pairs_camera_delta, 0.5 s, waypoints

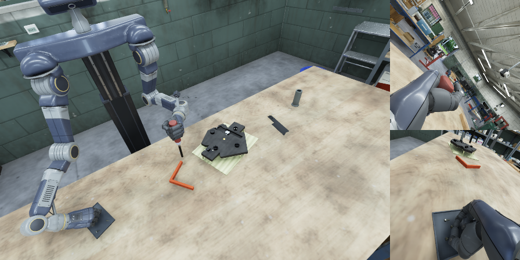R -468 402 876, 5 50 87, 95 -30 12, 0, tips 18 38 106, 19 51 107, 7 44 66, -10 40 59, -21 40 53. L -133 14 755, -71 45 -54, -70 -35 62, 0, tips 36 -63 102, 20 -35 72, 5 -34 71, -9 -31 65, -21 -30 63. Base. Camera 829, -12 -72 -68

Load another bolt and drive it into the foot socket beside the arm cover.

R: position x=-2 y=-5 z=-6 rotation rx=+0.0 ry=+0.0 rz=+0.0 thumb thumb_x=+0 thumb_y=+4 thumb_z=-2 index index_x=+1 index_y=-4 index_z=-3 middle middle_x=+0 middle_y=+1 middle_z=-3 ring ring_x=-1 ring_y=+2 ring_z=-2 little little_x=+0 little_y=+2 little_z=-2 | L: position x=+0 y=-1 z=+0 rotation rx=+0.2 ry=+0.2 rz=-0.2 grip=+1 thumb thumb_x=-2 thumb_y=-2 thumb_z=-1 index index_x=+2 index_y=-9 index_z=-15 middle middle_x=-1 middle_y=-12 middle_z=-12 ring ring_x=-1 ring_y=-12 ring_z=-13 little little_x=+0 little_y=-10 little_z=-15 | base forward=+0 left=+0 turn_left=+0.0
